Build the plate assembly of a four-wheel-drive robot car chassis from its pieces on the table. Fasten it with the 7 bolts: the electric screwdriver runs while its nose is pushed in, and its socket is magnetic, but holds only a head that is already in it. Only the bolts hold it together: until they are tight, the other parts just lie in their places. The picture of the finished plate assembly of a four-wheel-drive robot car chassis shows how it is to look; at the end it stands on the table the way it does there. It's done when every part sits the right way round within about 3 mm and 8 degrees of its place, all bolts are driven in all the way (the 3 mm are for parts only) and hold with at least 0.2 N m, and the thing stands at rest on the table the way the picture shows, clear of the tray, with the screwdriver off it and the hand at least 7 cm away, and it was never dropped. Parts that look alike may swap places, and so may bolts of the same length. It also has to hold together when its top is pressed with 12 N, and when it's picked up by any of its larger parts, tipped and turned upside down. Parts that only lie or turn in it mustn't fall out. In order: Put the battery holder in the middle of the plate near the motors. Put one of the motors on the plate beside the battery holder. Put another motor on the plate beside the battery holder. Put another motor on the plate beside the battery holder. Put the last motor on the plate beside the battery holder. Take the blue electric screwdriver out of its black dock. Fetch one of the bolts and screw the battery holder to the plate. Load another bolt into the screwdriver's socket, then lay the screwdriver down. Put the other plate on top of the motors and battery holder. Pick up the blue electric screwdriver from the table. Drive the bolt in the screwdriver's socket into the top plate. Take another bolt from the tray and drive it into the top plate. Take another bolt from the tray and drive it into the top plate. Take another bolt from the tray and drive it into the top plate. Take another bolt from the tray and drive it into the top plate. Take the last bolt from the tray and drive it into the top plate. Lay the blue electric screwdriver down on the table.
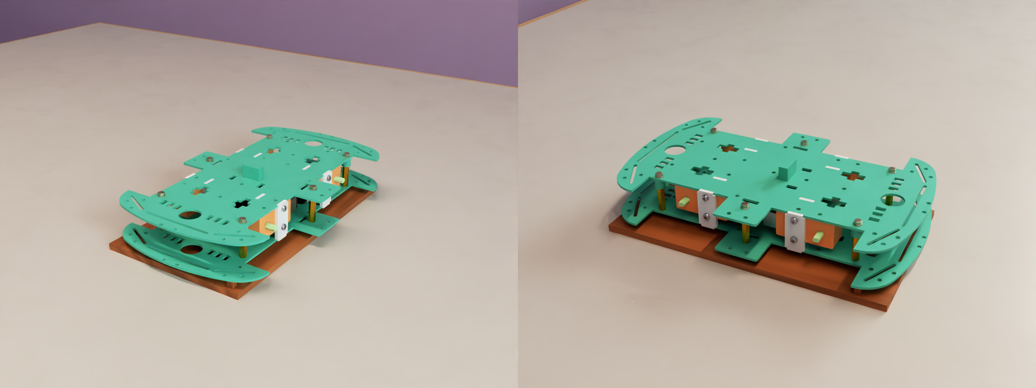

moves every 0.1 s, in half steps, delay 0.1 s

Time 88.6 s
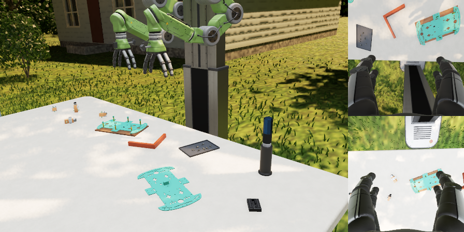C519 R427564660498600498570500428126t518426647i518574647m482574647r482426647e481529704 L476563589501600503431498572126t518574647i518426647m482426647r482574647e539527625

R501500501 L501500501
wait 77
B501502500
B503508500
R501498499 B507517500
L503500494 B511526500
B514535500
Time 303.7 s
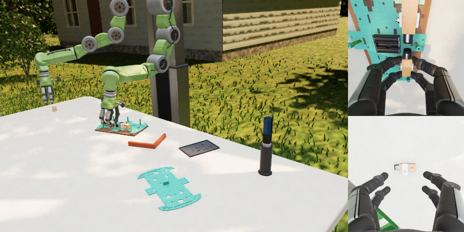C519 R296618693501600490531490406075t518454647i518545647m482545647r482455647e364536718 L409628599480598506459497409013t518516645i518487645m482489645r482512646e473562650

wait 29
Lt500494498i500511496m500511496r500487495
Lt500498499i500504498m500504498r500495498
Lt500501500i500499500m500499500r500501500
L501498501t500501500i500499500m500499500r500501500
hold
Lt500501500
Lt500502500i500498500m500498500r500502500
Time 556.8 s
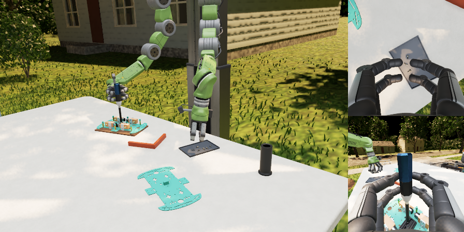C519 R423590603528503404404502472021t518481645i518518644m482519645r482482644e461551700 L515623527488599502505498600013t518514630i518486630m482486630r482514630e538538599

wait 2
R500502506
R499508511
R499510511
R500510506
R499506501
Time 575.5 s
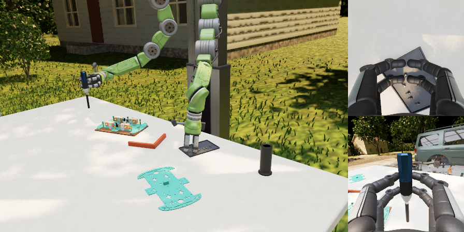C519 R374579633474503404404503526021t518481645i518518644m482518645r482482645e461550708 L508637528488599502505498600000t518509628i518493627m482491627r482509627e534541595

L501504504501500501500t500499500i500501500m500501501r500499501
Lt500498500i500502500m500502501r500498501
Li500502500
Lt500497499i500504499m500503500r500496500
Lm500504499
Lt500497499i500505498m500505499r500495499
hold
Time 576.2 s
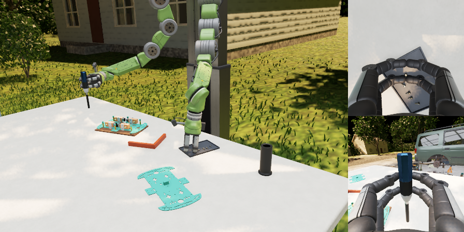C519 R374578633474503404404502526021t518481645i518518644m482518645r482482645e461550708 L508637528488599502505498600000t518507629i518494628m482493628r482507627e534541595

hold
hold
Lt500497498
hold
hold
hold
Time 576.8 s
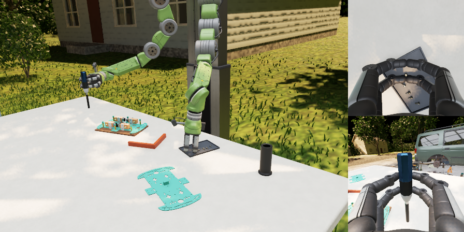C519 R374578633474503404404502526021t518481645i518518644m482518645r482482645e461550708 L508637528488599502505498600000t518507629i518495628m482493628r482507628e534541595

Li500504498m500504499
L501500504t500497499i500503498m500503499r500496499
L501494501t500498499i500503499
L500488500m500503499r500497499
L500486500i500503499
L503486503m500502499r500498499
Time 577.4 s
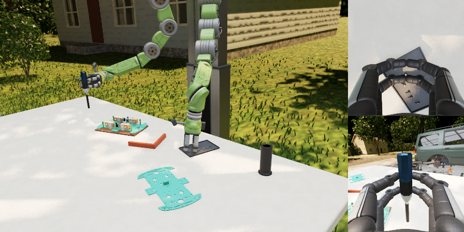C519 R374579633474503404404502526021t518481645i518518644m482518645r482482645e461550708 L508636528488599503505498600000t518507629i518494629m482493628r482507628e534541595

L501484504i500502499
L501478501
L501476501
L503476500
Rm500465481 L501478499
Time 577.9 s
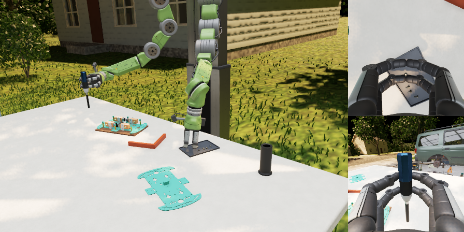C519 R374578633474503404404502526021t518481645i518518644m482518645r482482645e461550708 L508631528488599503505498600000t518506629i518494629m482493629r482507629e535540597

L501486501
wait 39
Ri500465481
hold
hold
Rt500524488
hold
hold
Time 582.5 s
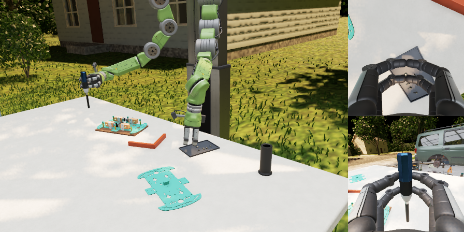C519 R374578633474503404404502526021t518481645i518518644m482518645r482482645e461550708 L508629528488599503505498600000t518506629i518494629m482493629r482507629e535539598

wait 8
L501492501
L501482504500502500500
L497474508499510499500
L488468514497520500500
Rr500536479 L478474523496534498500
L469482534494550497500
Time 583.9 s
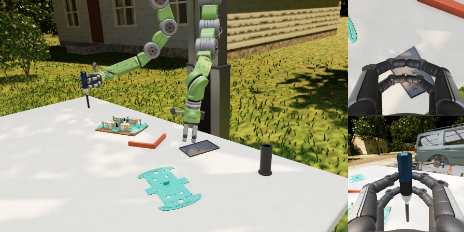C519 R374578633474503404404502526021t518481645i518518644m482518645r482482645e461550708 L507624529488599502512499599000t518506629i518494629m482493629r482507629e535539600

L464490541493560495500
L464492541490564495500
L463496542490564495500
L461496543492564497500
L461496543494564497500
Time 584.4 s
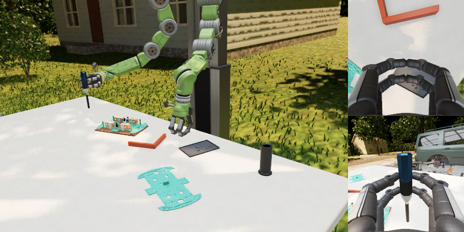C519 R374579633474503404404502526021t518481645i518518644m482518645r482482645e461550708 L498621539493600500559504581000t518506629i518494629m482493629r482507629e532541608

L464496544496564496500
L463496542495564494500
L461496543496564496500
L461496543496564496500
L464496544496566496500
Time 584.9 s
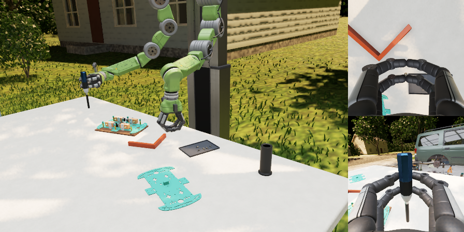C519 R374579633474503404404502526021t518481645i518518644m482518645r482482645e461550708 L489621549497600498593503536000t518506629i518494629m482493629r482507629e530542614

L463494542496566496500
L464494541499564496500
L464496541499564496500
L464496541499564496500
L463498542499564496500
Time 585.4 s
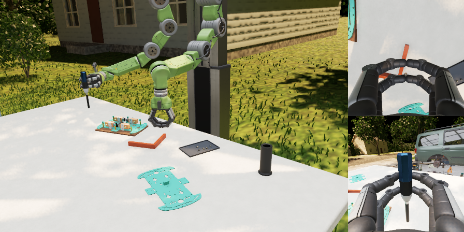C519 R374578633474503404404503526021t518481645i518518644m482518645r482482645e461550708 L479620559500600495598499478000t518506629i518494629m482493629r482507629e528543618

L461498541500564494500
L461496541500566494500
L463496542500566494500
L461496543502564496500
L461496543503564494500
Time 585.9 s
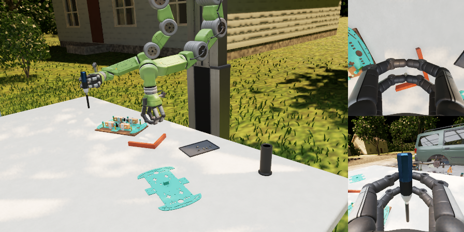C519 R374579633474503404404503526021t518481645i518518644m482518645r482482645e461550708 L469619569502600494569494428000t518506629i518494629m482493629r482507629e524544621

L464498544503564494500
L464498541503564494500
L465498542503564494500
L463494542504564496500
L464494544506562495500
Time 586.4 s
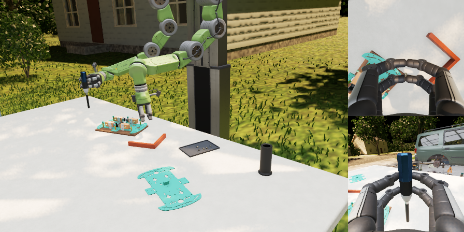C519 R374579633474503404404503526021t518481645i518518644m482518645r482482645e462550708 L459619579505600494519494402000t518506629i518494629m482493629r482507629e518543622

L464494538504558496500
L474496531503546494500
L485498522503532497500
L491496511501516499500
hold
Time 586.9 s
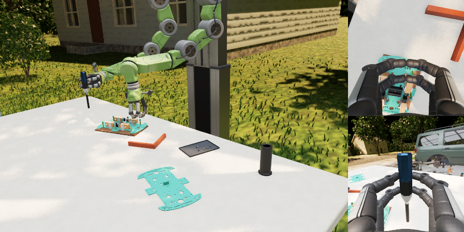C519 R374579633474503404404503526021t518481645i518518644m482518645r482482645e462550708 L451618588507600495473497404000t518506629i518494629m482493629r482507629e512542623

hold
hold
hold
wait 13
L503504500
L503510500
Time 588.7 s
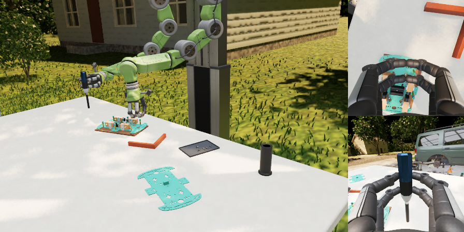C519 R374579633474503404404503526021t518481645i518518644m482518645r482482645e461550708 L450618588507600495471498404000t518506629i518494629m482493629r482507629e512542623

L501524499
L500536497500502503500
L503544497
L503546497
L501540499500502500500
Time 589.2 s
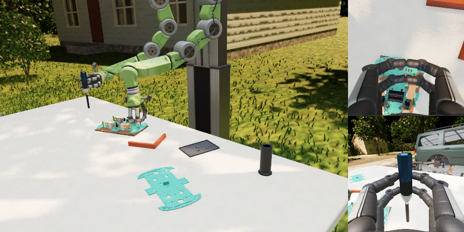C519 R374579633474503404404503526021t518481645i518518644m482518645r482482645e462550708 L450625588507600496470498404000t518506629i518494629m482493629r482507629e511544622

L503532500
L503520500
L504512502
L501504501t500499499i500501499m500501499r500499499
L501500501t500502501i500498501m500498501r500502501
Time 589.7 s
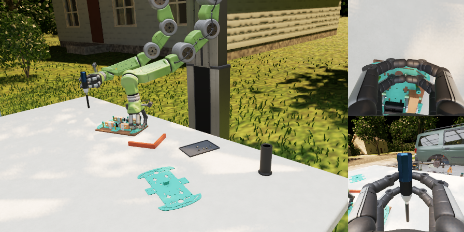C519 R374579633474503404404503526021t518481645i518518644m482518645r482482645e462550708 L450633587507600496470498405000t518506629i518494629m482493629r482507629e509545621

Lt500504501i500495501m500496502r500504502
Lt500504501m500496502r500504502
Li500497501r500503501
hold
Lt500503500i500497500m500496500r500504500
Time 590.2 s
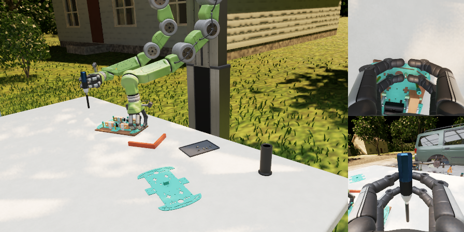C519 R374579633474503404404503526021t518481645i518518644m482518645r482482645e461550708 L450633588507600496470498405006t518511631i518489630m482489630r482511630e509545621

Li500497500m500497500r500503500
hold
hold
L506496497
L510494496
L516494497
